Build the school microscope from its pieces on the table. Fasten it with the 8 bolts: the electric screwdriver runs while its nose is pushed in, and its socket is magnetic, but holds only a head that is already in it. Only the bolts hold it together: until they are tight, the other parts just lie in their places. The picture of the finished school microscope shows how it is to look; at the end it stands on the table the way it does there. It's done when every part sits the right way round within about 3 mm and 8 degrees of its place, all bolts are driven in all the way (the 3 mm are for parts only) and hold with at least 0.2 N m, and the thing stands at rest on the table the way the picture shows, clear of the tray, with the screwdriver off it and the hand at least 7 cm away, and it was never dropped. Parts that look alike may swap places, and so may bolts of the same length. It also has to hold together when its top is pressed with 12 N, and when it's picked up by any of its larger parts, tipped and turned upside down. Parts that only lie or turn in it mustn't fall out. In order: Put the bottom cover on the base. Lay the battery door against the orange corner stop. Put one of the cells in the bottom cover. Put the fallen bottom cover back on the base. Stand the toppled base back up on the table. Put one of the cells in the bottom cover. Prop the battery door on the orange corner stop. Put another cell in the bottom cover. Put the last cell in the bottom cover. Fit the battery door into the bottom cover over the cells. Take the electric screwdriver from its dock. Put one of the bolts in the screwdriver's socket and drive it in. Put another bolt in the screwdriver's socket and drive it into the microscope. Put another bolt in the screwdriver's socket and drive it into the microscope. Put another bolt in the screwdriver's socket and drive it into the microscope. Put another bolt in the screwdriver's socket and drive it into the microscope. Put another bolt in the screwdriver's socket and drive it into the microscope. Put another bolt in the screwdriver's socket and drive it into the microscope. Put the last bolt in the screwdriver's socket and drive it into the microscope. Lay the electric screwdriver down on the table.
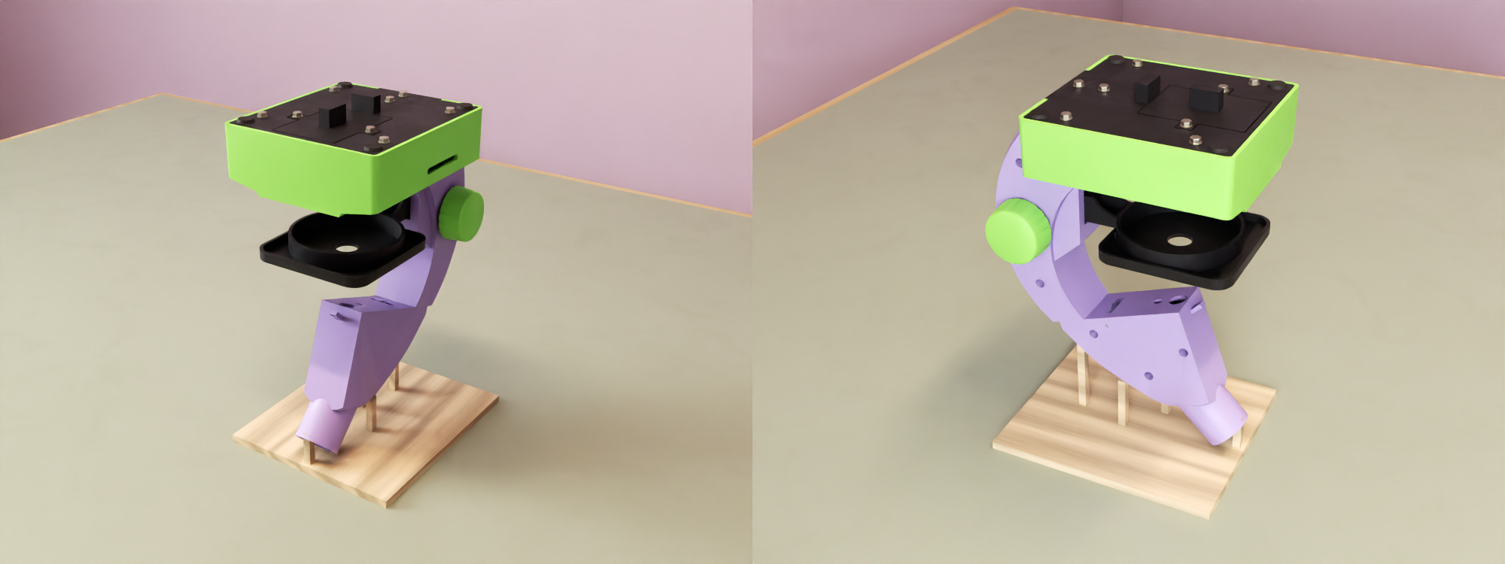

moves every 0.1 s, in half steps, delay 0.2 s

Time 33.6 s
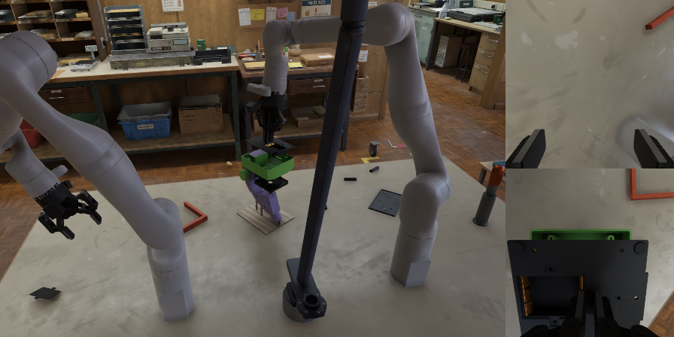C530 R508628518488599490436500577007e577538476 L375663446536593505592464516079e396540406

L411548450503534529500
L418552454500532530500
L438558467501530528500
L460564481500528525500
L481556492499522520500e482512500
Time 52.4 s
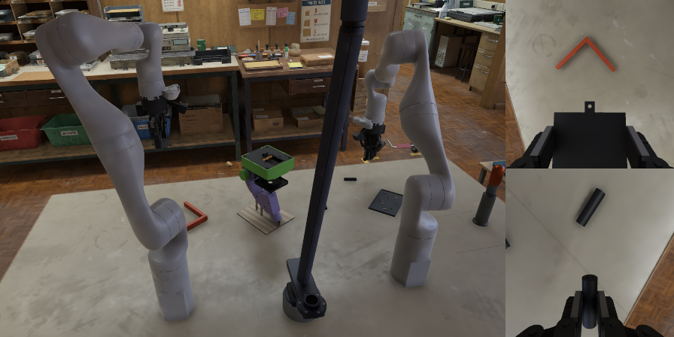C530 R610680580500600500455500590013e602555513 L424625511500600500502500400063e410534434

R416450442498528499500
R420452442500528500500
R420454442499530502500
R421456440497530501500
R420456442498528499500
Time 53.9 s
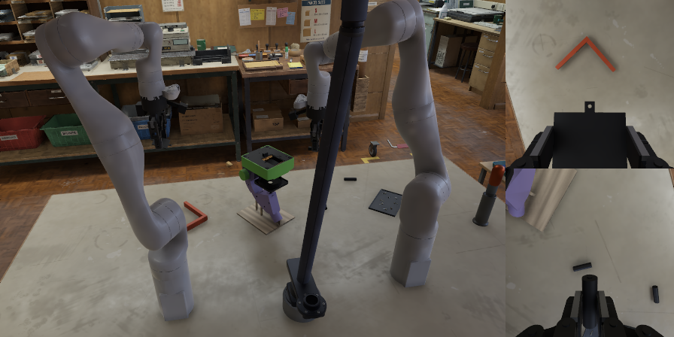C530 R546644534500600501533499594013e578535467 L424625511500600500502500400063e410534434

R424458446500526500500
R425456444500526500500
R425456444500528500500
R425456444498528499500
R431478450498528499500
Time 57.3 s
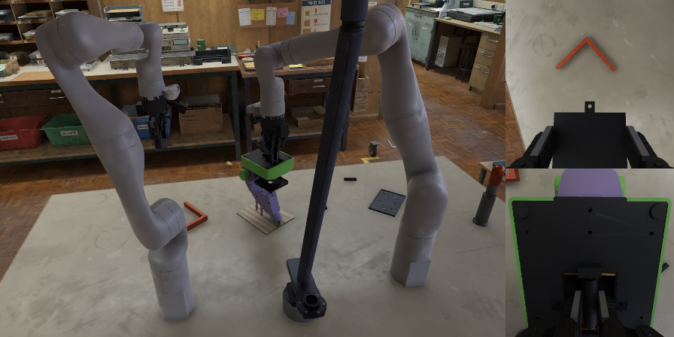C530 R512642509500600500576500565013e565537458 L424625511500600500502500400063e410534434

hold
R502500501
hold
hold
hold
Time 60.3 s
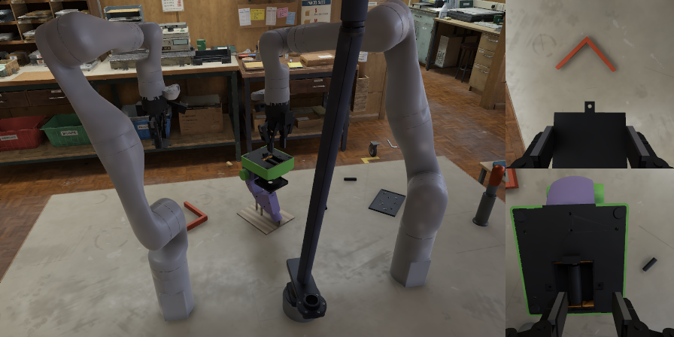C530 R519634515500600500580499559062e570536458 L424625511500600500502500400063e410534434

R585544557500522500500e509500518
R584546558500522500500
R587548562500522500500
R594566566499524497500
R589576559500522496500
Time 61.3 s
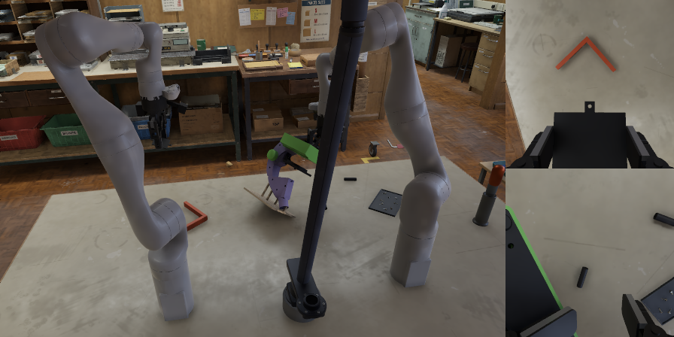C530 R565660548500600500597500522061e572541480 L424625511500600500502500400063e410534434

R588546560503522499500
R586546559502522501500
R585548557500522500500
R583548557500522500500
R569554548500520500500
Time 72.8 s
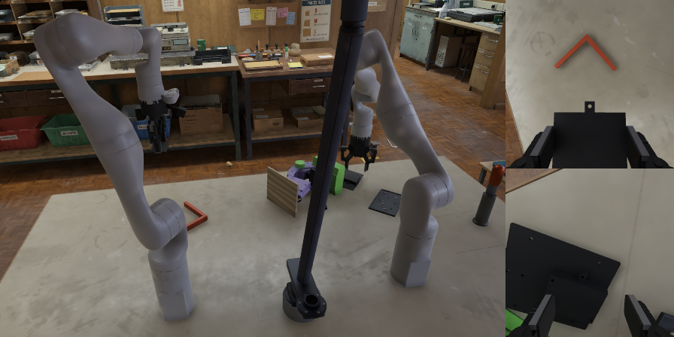C530 R598690570501600505596501470066e575560511 L422632511500600499502499400063e408535436

R478510486515542501500 L460594511
R488516493509526500500 L460598511
R494524499504512500500 L463600510502498501500
R499528502 L465598511
R499528502 L463596514
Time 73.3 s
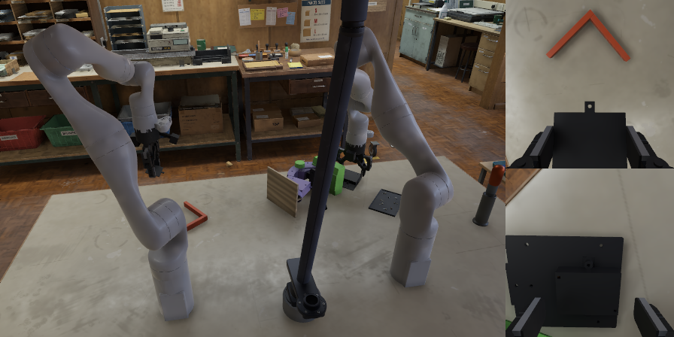C530 R594694568503599515582506444079e568559506 L412657514500600499503499400063e395543446

R498522504 L458596514e451546544
R499514506500500500476 L460598511
R501508503 L467592507
L475584505
L486572501
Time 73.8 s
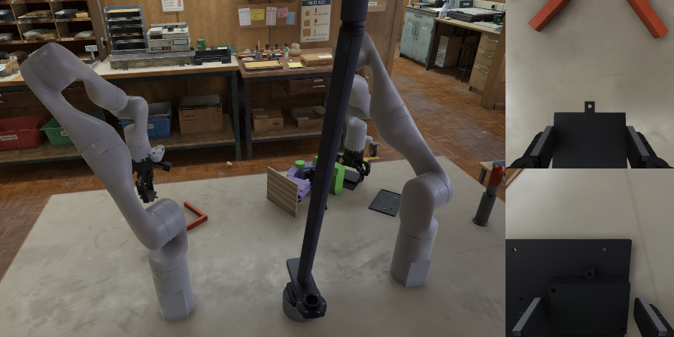C530 R594699569503599514582505443079e568562510 L402684517500600499503499400063e383555458

L496562500
L499550502
L500540500
L500526500
L502516501
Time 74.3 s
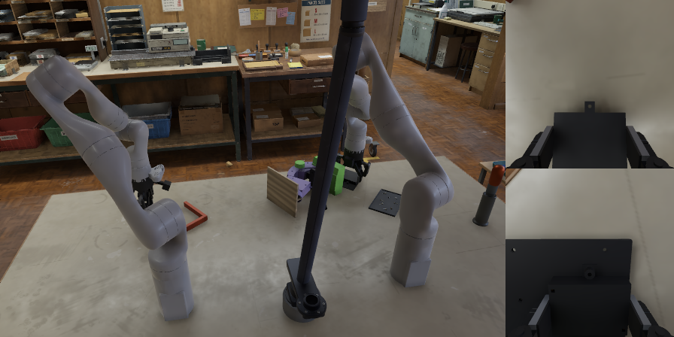C530 R593699568503599514582506443064e568562510 L400700517500600499503499400063e379563467

hold
L500500500500498500514
L498500499500498500513
L498500499500500500500
hold
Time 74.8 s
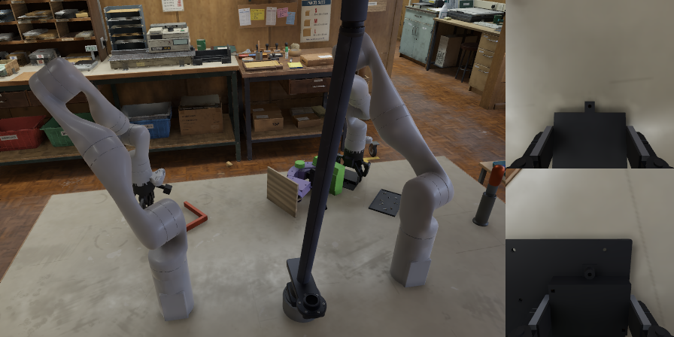C530 R593699568503599514582506443064e568562510 L400702517500600500503500400065e380564468

hold
hold
hold
hold
hold
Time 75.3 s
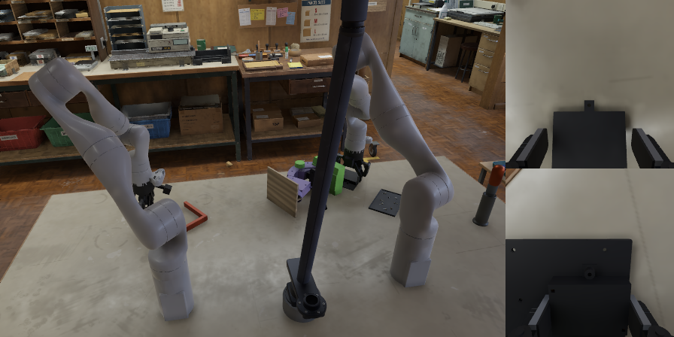C530 R593699568503599514582506443064e568562510 L400702517500600500503500400076e379564468

hold
hold
hold
hold
hold
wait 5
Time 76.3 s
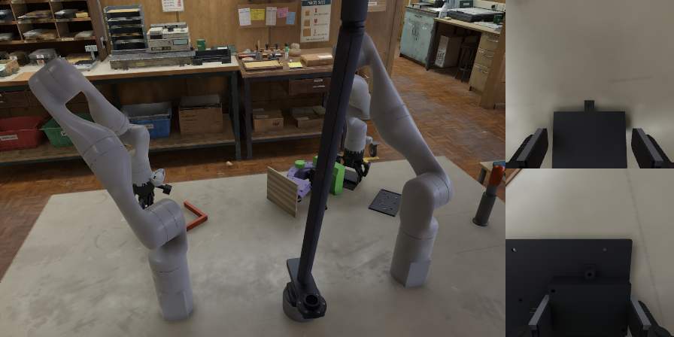C530 R593699568503599514582506443064e568562510 L400702517500600500503500400076e379564468

hold
hold
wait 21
R502492501 L500494500
R504482502 L502482501
R505464507 L501458503
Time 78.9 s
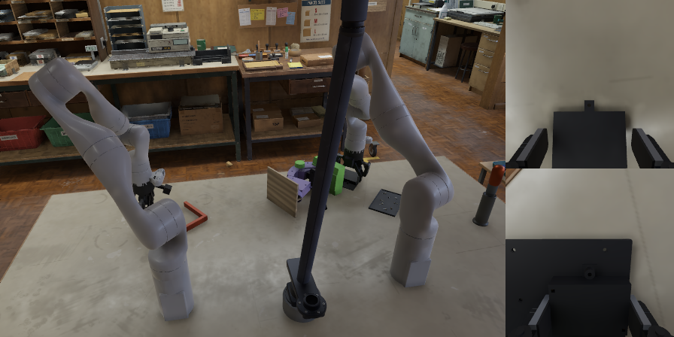C530 R594699568503599514582505443064e568561509 L400701517500600499503499400076e379564468

R512446511 L504432505
R524428515 L525424509500496500475e522466471
R540418514 L559434518500488500500
R551414502497500501500e527468474 L584452524498484499500
R559414479493500501500 L599464530497482501500
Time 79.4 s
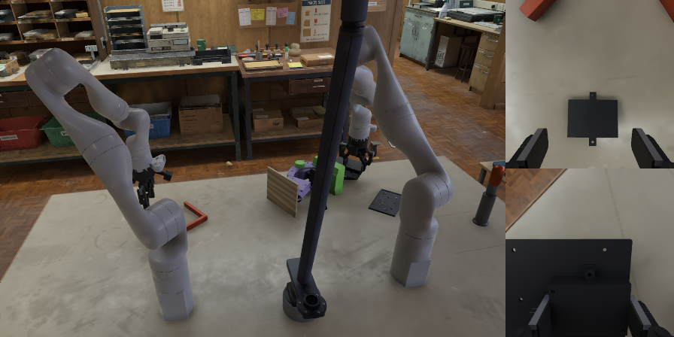C530 R599683571503599515582506443064e571555503 L406686519500600500507500400057e385555462

R556418459492500502500 L603472528497480501500
R550418449492500502500 L607474529500480500500
R535414442490500502500 L602474529500480500500
R518410437491500500500 L605474529500480500500
R496410435491500500500 L602472529499480502500
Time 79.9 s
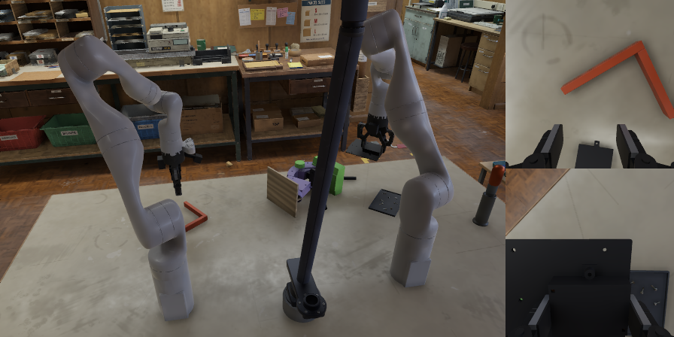C530 R612660561501600509582504443064e581544491 L434677527500600499525499403051e403551472

R475414437490500502500 L606472531499480502500e561502539
R463422442490500502500 L605472533500480500500
R461430445490500502500 L604474530500480500500
R470448455e507486454 L604474530500480500500
R479464471496498500500 L605474529501480503500
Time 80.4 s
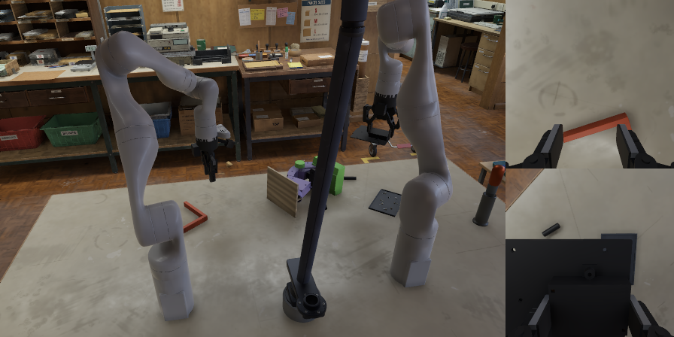C530 R607638544500600503582501443064e585534471 L462669535499600499544499410051e420552482

R486482484496498500500 L603474528501480503500
L608474528500480500500
L606474531500480500500
L605472529500480500500
R500500500 L605470529502480501500
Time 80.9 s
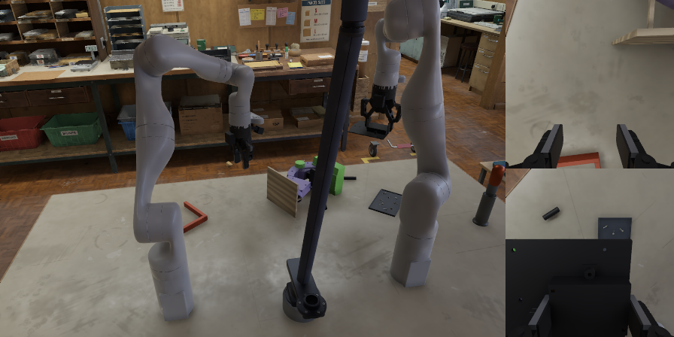C530 R604633540500600500582500443064e586533466 L490662543498600498560499420051e441556491

L603472532501480503500e583540531
L599476530501482503500
L591480530502482501500
L586486530502482501500
L580504529500480500500
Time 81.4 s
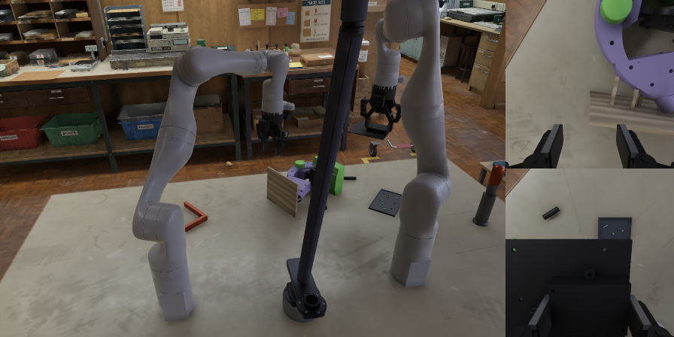C530 R604633540500600500582500443064e586533466 L517655551498600498574500433051e463567498

L573528525500478500500
L546554520501480503500
L524566510501484503500
L505556507502488501500
R500500500 L501536503
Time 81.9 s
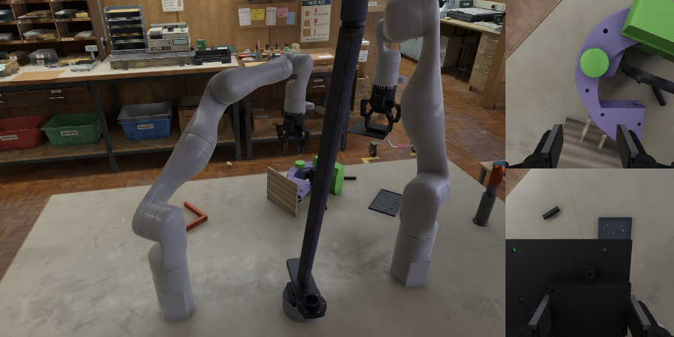C530 R604633540500600500582500443064e586533466 L533663556497600497585501448051e481582502

L499514502501498498500
hold
hold
L500500500
hold
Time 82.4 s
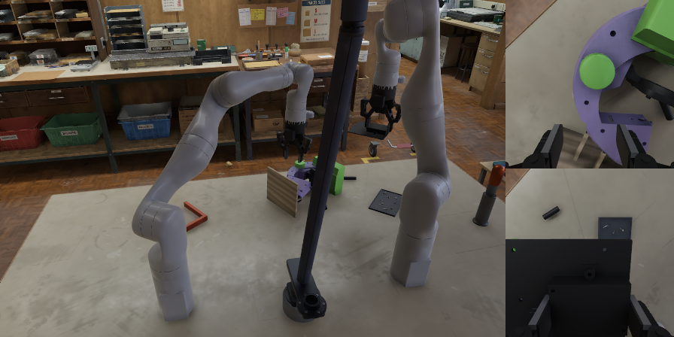C530 R604633540500600500582500443064e586533466 L533668557497600497587501450051e480582503

hold
hold
hold
hold
hold
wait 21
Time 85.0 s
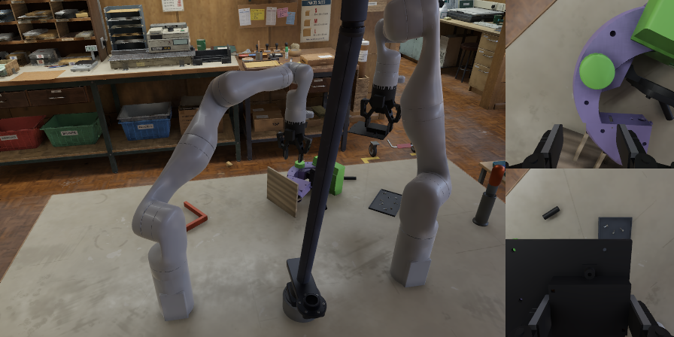C530 R604633540500600500582500443064e586533466 L533668557497600498587501450051e480582503

hold
hold
hold
hold
hold
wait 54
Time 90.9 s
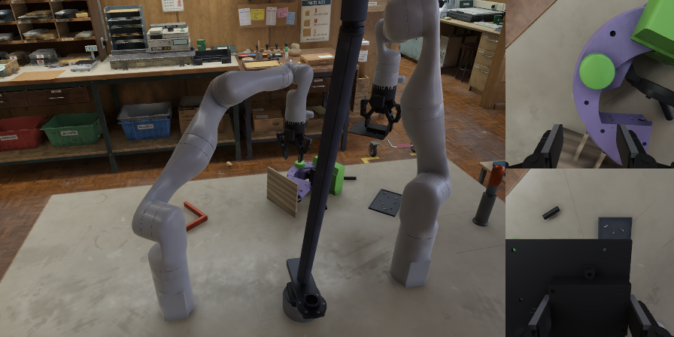C530 R604633540500600500582500443064e586533466 L533668557497600498587501450051e480582503

hold
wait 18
L500506500500496500500
L498518499500492500500
L496532500502490501500
L495544502502486501500
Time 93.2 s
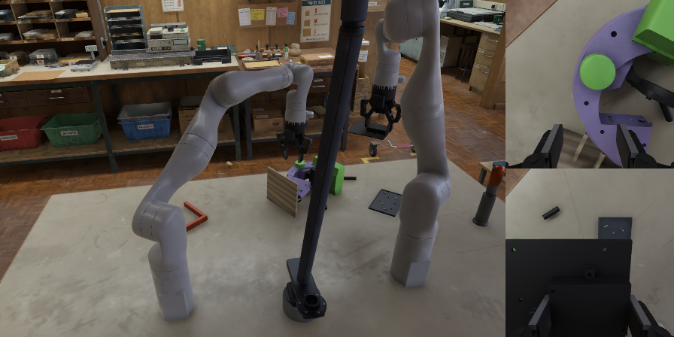C530 R604633540500600500582500443064e586533466 L533670557497600498588501453051e480582503

L496544503500486500500
L497540501500490500500
L498532499
L501526498
L498524499e494508508
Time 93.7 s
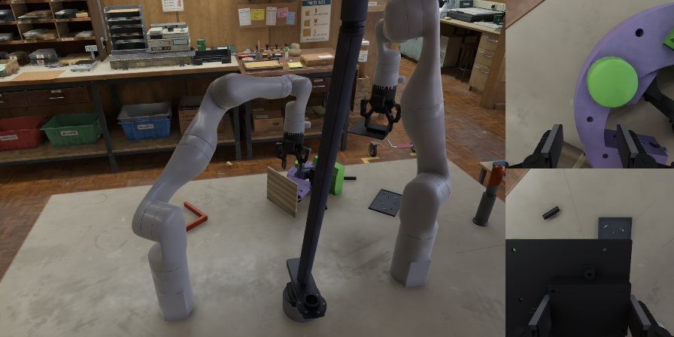C530 R604633540500600500582500443064e586533466 L532680557497600498592502461051e480585505

L498524499
L498524499
L500524500
L500524500
L498518499
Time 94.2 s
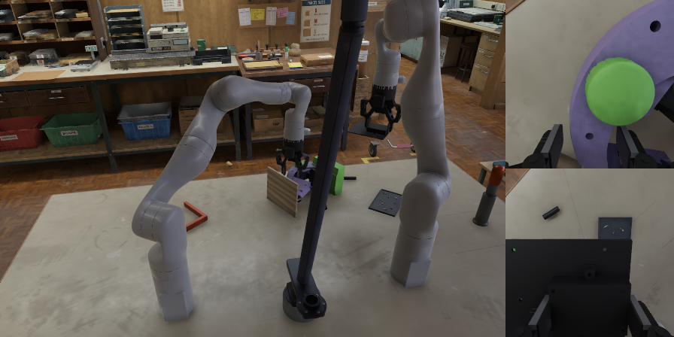C530 R604633540500600500582500443064e586533466 L532687557497600498592502461051e479587506

L500508500
L500502500
L500500500500500500460
L500500500500500500460
L500500500500500500460
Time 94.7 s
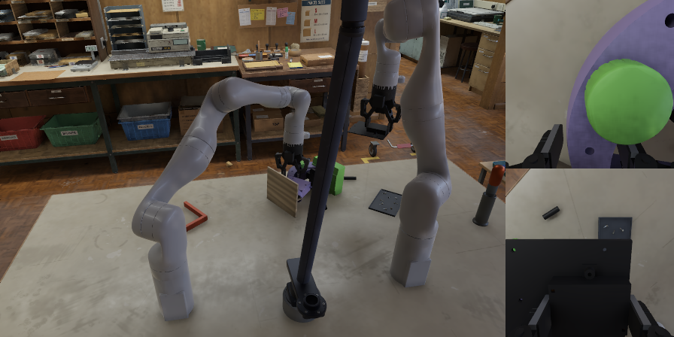C530 R604633540500600500582500443064e586533466 L532689557497600498592502461050e479588507

L501500498500500500465
hold
hold
hold
hold
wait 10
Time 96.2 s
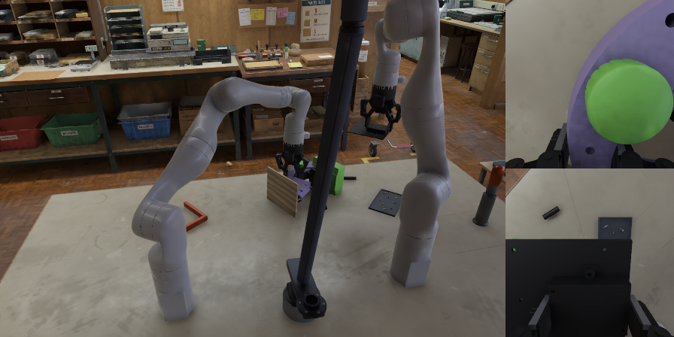C530 R604633540500600500582500443064e586533466 L532689557496600498592503461035e479588507

hold
hold
hold
hold
hold
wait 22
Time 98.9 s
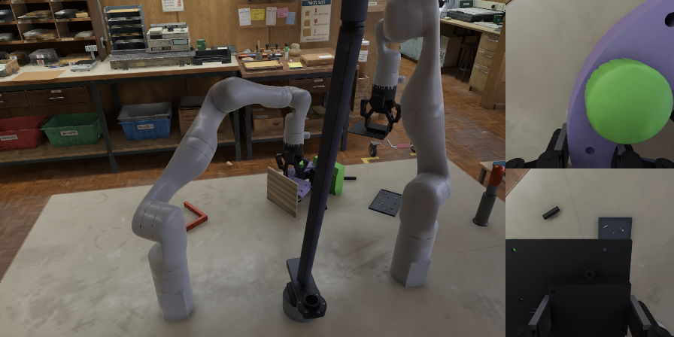C530 R604633540500600500582500443064e586533466 L532689556496600498592503461035e479588507

hold
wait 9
L500496500502500496500
L498492499504500493500
L495486497506498489500
L493482496507498488500
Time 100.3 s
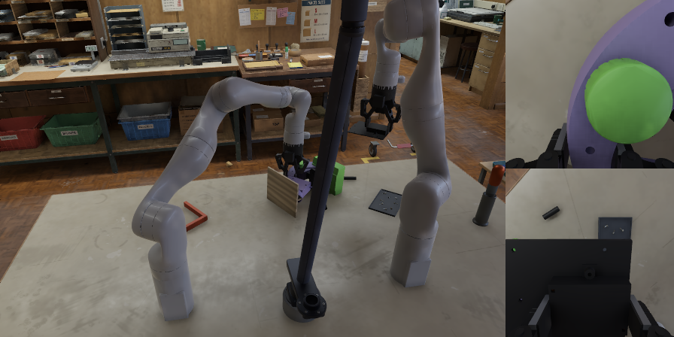C530 R604633540500600500582500443064e586533466 L532689556497600499592502461035e478586506

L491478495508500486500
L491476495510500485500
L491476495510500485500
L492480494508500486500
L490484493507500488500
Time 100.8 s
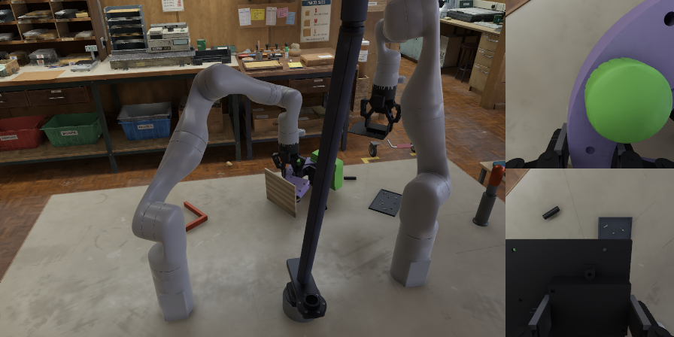C530 R604633540500600500582500443064e586533466 L530685555508599508592496461035e467573502

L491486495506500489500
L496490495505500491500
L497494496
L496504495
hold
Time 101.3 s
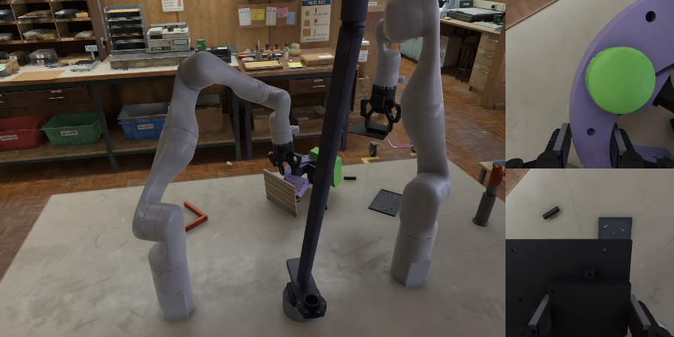C530 R604633540500600500582500443064e586533466 L528682554517597514591489460037e460567499

L496506500500500500500
hold
hold
hold
hold
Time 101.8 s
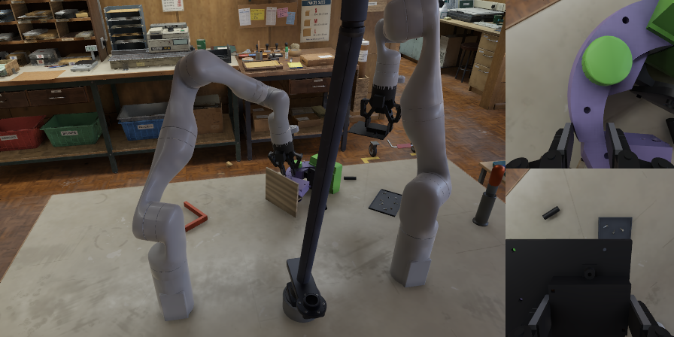C530 R604633540500600500582500443064e586533466 L529681553518597515592489461031e459566499

hold
hold
hold
hold
hold
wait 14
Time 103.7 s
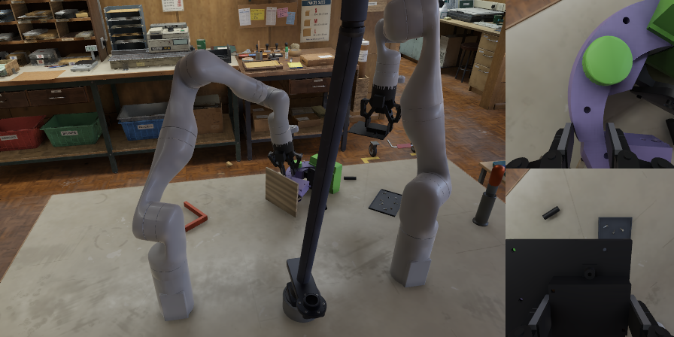C530 R604633540500600500582500443064e586533466 L529681553518597515592489462030e460566499

hold
hold
hold
hold
hold
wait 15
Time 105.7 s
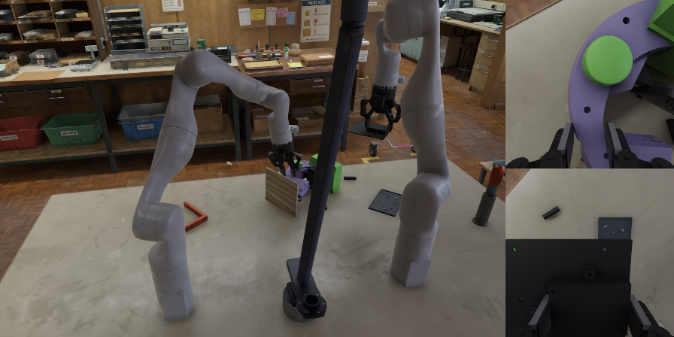C530 R604633540500600500582500443064e586533466 L529681553518597515592489462030e460566499

hold
hold
hold
hold
hold
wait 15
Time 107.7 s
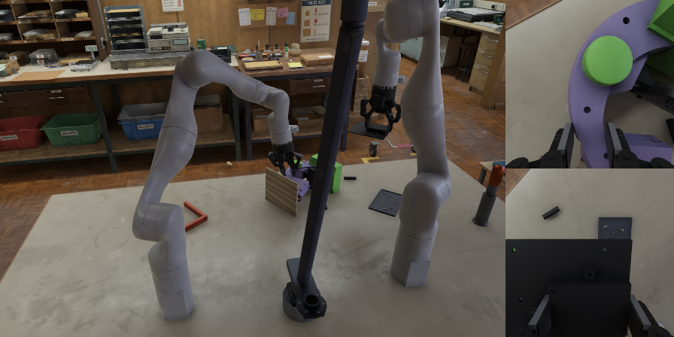C530 R604633540500600500582500443064e586533466 L528681553518597515592489462030e460566499

hold
hold
hold
hold
hold
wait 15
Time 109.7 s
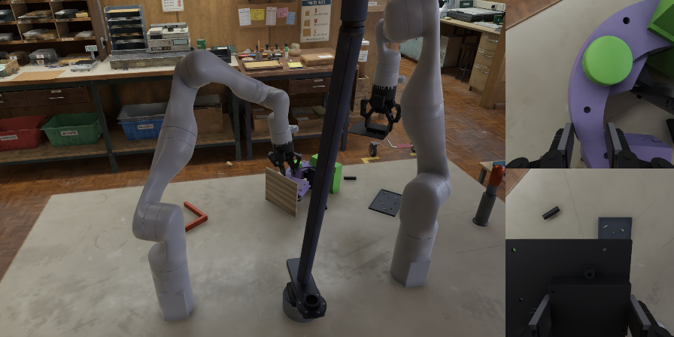C530 R604633540500600500582500443064e586533466 L528681553518597515592489462030e460566499

hold
hold
hold
hold
hold
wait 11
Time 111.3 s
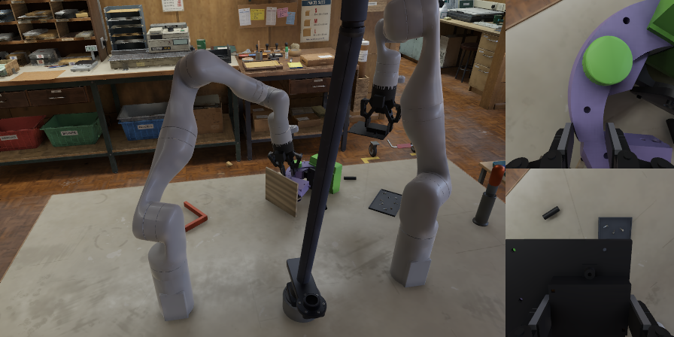C530 R604633540500600500582500443064e586533466 L528681553518597515592489461030e460566499

hold
hold
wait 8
L496508500499502502518
hold
hold
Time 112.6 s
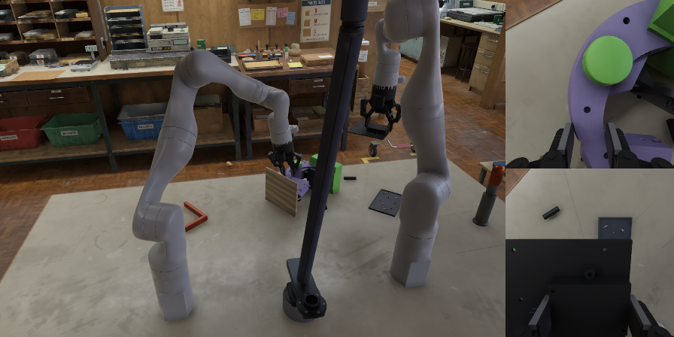C530 R604633540500600500582500443064e586533466 L528681553518597515592489462030e460566499

hold
hold
hold
hold
hold
L498494499
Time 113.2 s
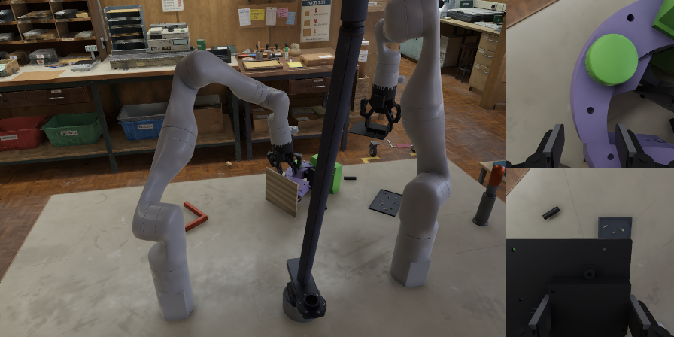C530 R604633540500600500582500443064e586533466 L528682553518597514591489461048e460567499

L496480498
R494498499498502504500 L495456497
R484494496498508508500 L492428494
R468486492498516517500 L495406497501504494500e459464474
R448476486495524527500 L502392505503508481500
R433470480491528534500 L506388514505512473500
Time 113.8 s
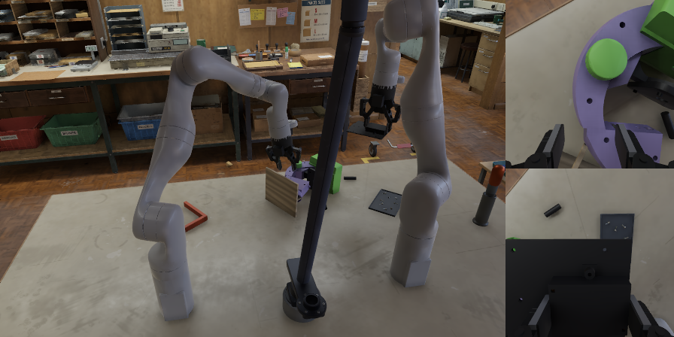C530 R601632539496600499580502440064e587533466 L527671552518597514591489460048e455560494

R425470478488532539500 L511388517505514469500
R421468478485534542500 L512390520505512469500
R421468478481532540500 L512388520508512468500
R419468477479530539500 L513384518509512466500
R419466477477530540500 L509386516509512466500e432504496
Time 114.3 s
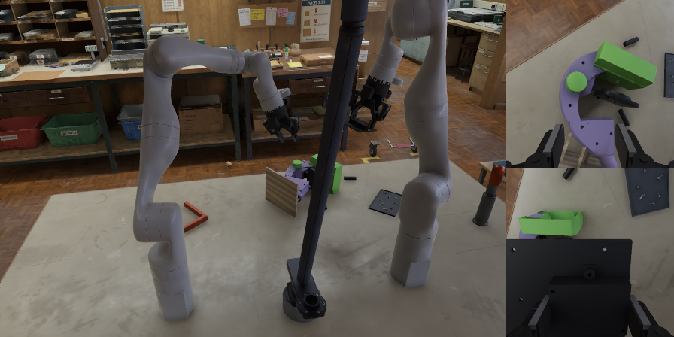C530 R582624534464593495556517419064e590532465 L529641556543589517581470450048e437555489

R419466477477530540500 L496388507510514464478
R419466477474528541500 L478394491513516459500
R423468479473524538500 L456412477515514456500
R429470480472522535500e489504512 L442440460514514457500
R432472480471520532500 L433462446513512462500
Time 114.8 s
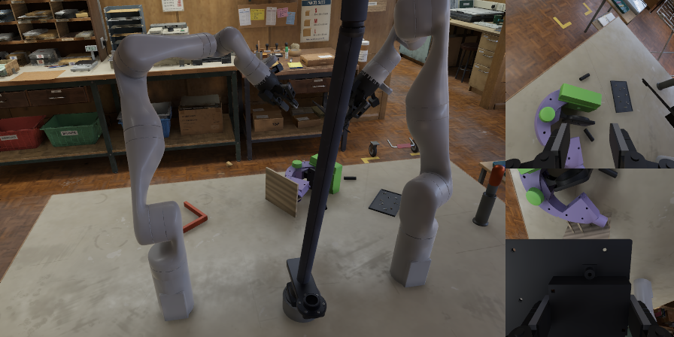C530 R561615529432573491526512404064e591532466 L527611557571568518561453436026e413555484

R427470479469518533500 L422482438513510464500e344572465
R421470478465518536500 L414496432512510465500
R419468477464516538500 L410504427512510468500
R422466477464514538500 L413502425512510468500
R421472478462512537500 L415504425512508468500
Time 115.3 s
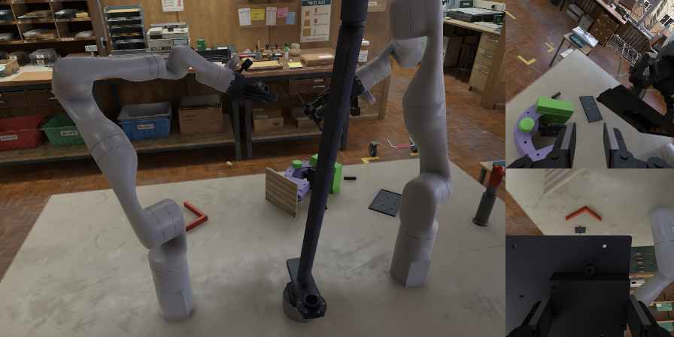C530 R541607523412545487509488401064e588533469 L507604541590539518538446425026e373573472

R422480481462510537500 L422506429512506468500
R425486483463506535500e475518543 L457506441513508466500
R436492489466504530500e487518545 L492506460512508468500
R452496493474504523500 L517502480508506477500
R468498497483502516500e496510525 L524500497505502487500
